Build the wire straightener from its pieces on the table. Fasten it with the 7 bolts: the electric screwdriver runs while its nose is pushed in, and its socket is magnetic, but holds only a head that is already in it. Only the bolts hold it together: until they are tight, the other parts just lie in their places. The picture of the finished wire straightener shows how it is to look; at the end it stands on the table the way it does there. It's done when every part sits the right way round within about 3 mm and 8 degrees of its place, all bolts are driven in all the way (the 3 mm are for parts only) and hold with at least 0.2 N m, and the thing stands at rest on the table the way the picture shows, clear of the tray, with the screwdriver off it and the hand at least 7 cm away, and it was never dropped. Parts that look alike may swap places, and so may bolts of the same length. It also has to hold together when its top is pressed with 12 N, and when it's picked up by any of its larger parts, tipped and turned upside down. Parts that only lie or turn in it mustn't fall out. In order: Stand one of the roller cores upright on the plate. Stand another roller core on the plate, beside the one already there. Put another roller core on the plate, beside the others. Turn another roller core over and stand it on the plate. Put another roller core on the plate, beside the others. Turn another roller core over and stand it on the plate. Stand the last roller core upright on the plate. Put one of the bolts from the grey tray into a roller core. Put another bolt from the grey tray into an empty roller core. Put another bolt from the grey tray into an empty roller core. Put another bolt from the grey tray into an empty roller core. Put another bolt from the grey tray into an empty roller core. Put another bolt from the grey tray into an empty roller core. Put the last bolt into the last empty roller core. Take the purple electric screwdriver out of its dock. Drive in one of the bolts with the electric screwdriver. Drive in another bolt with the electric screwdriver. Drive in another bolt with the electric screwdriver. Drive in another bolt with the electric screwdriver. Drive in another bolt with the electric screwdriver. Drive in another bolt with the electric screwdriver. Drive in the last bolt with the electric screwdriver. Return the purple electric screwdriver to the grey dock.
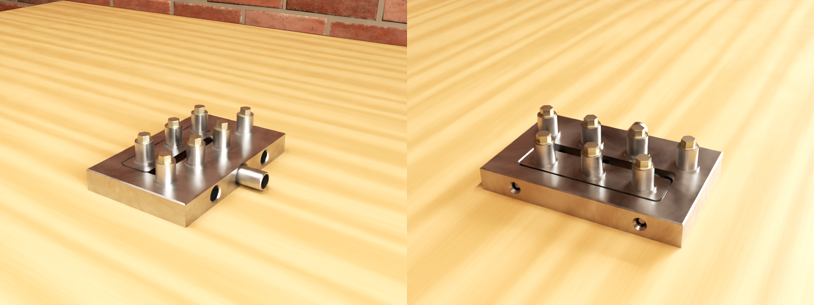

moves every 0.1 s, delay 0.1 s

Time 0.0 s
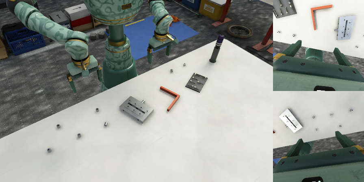C548 R441660403498600499418498443110e382588441 L524671461505600498417503444110e522623533

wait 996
L502500500499501500500
L508499499498504499500
R500499501 L515499499498508498500e519499503
L522499499497511497500e530498505
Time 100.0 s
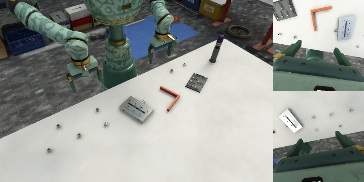C548 R441660402498600499418498443110e382588441 L526671460505600496415503448110e523623533

L529499500496514497500e537496508
L535499503496517496500e543493512
L540499508497519496500e549489515
L543499513498521496500e553484518
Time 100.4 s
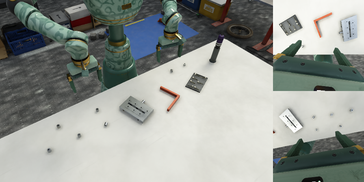C548 R441660403498600499418498443110e382588441 L540671461510599489405506469110e539621536

L546499520500521496500e555478522
L548500527502521498500e554473525
L549500534504519499500e550470529
L550499541504517500500e547466532
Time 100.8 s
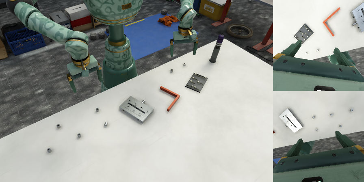C548 R441660403498600499418498443110e382588441 L560671470511599487401511500110e562612546

L547498546505515501500e541464535
L542496548505512502500e533464534
L538495547504508503500e527465534
L531494544504506504500e521469531
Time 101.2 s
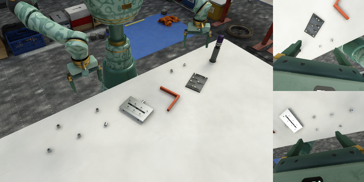C548 R441660403498600499418498443110e382588441 L580670490507599492403509522110e580597561

L525495539503504503500e514474527
L519495533502502503500
L513496524e506485516
L507498515501501501500
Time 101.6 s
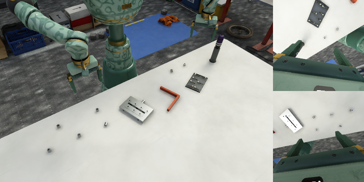C548 R441660403498600499418498443110e382587441 L590668506503600495404504527110e587585573

L503498506
hold
hold
hold
hold
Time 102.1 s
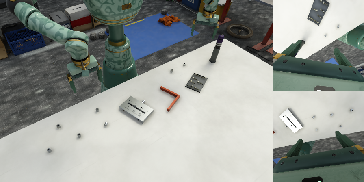C548 R441660403498600499418498443110e382588441 L592667509502600496404503528110e588582576

hold
R500500500
hold
hold
R500499500
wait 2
Re497504499 L499499500e502504502
hold
R499499501e497507498 Le503506503
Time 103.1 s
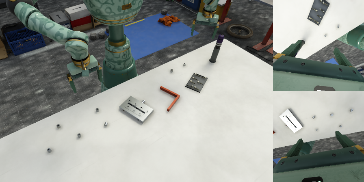C548 R441660402499600499418498443110e382588441 L592667509502600496404503528110e588583576

L501498500
Re497509498 Le503508503
Re497509497 Le503509503
R500500501e497511497 Le503511504
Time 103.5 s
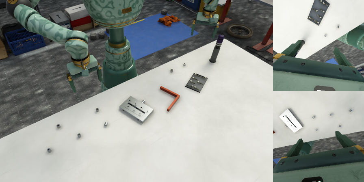C548 R441660402499600499418498443110e380591440 L592667509502600495404503528110e589585577

Re497510497 Le503510503
Re497510497 Le503510503
Re497511497 Le503511503
R500499500e498511497 Le503512503
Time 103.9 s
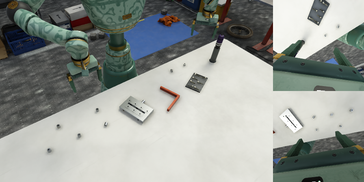C548 R441660403498600499418498443110e379596439 L592667509502600495404503528110e591590579

Re498512497 Le503513503
Re498512496 Le503513503
Re498513496 Le503513502
Re498513496 Le503514502
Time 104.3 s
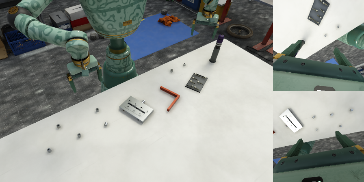C548 R441660403498600499418498443110e378601438 L592667509502600495404503528110e592596580

Re499513496 Le503514502
Re499513496 Le503514501
Re499513496 Le503514501
Re499513496 Le503514501
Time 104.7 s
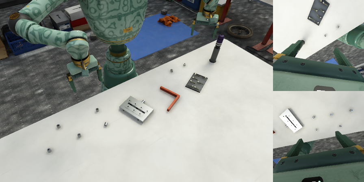C548 R441660403498600499418498443110e377607436 L592667509502600495404503528110e593602581

Re500513496 Le503514500
Re500513496 Le503514500
Re500512496 Le503514500
Re500512496 Le503513500
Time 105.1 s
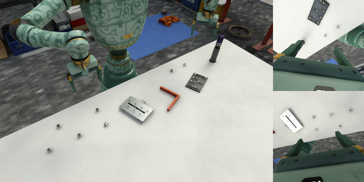C548 R441660403499600499418498443110e376612434 L592667509502600495404503528110e594608581

R500500500e501511496 Le502512499
Re501510497 Le502512499
Re501509497 Le502510499
L500501501e502510499
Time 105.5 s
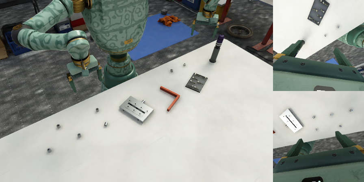C548 R441660403498600499418498443110e376617433 L592667509502600495404503528110e595614581

R500501500
Re501507497 Le502508499
hold
R500501501 Le502507498
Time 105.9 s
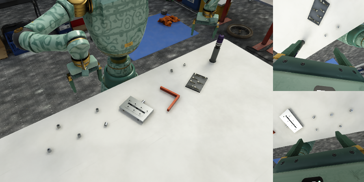C548 R441660402499600499418498443110e377620432 L592667509502600495404503528110e596617581

hold
L500501500
hold
hold
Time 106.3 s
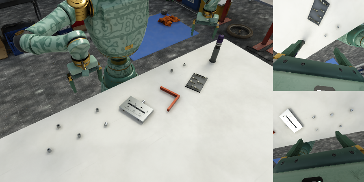C548 R441660403498600499418498443110e377622431 L592667509502600495404503528110e597619581

hold
hold
hold
hold
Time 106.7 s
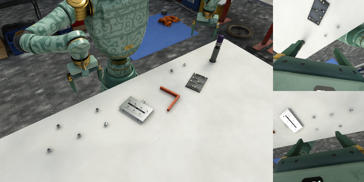C548 R441660403498600499418498443110e377622431 L592668509502600496404503528110e597619581

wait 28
L499500501500500500460
L498502501501498501460
L497506502504495503460
L496511503506492504461
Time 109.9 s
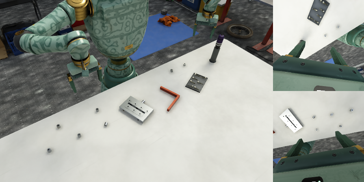C548 R441660403498600499418498443110e377622431 L591668509501600496404502526071e597619580

L494515504508489504500
L493517505510488505500
L493518504510488505500
L493518504511487504500
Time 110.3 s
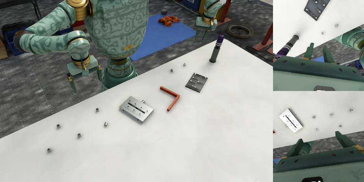C548 R441660403498600499418498443110e377622431 L589674511494599508401493511032e597620576

L493518505511487504500
L492519506511488504500
L492519505512488503500
L492520505513488502500
